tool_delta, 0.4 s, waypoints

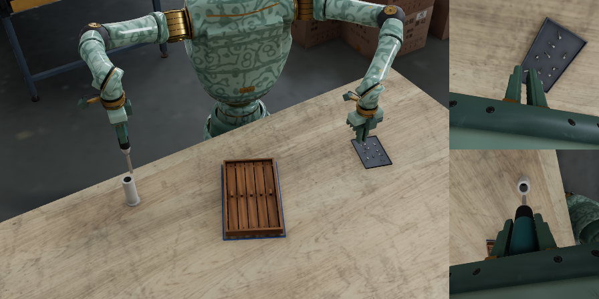R -362 1078 1198, 0 100 0, -32 0 95, 31. L 395 1287 1363, -1 100 0, 91 1 41, 9. Base. Camera 1374, -4 69 72, 100 5 0

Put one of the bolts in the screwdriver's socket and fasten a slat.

R500500499500500500469 L497532521500500429501
